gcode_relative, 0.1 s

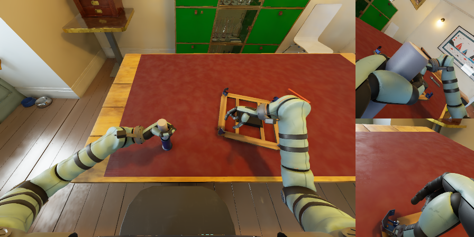R 444 -240 84, -25 44 -86, 87 49 0, 24, tips 13 14 104, 13 65 105, 5 36 62. L 340 5 169, -49 -87 2, -87 49 0, 0, tips 29 -52 87, 17 -31 64, 4 -31 63. Base. Head 0 46. Camera 167 -3 541, 55 0 -84, 0 -100 0

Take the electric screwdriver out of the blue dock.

T1 G91 G1 X0.0 Y0.0 Z0.0 A0.0 B0.0 C0.0 S24.0
T2 G91 G1 X0.6 Y-0.6 Z5.2
T2 M100 (middle) -0.1 0.1 -1.1
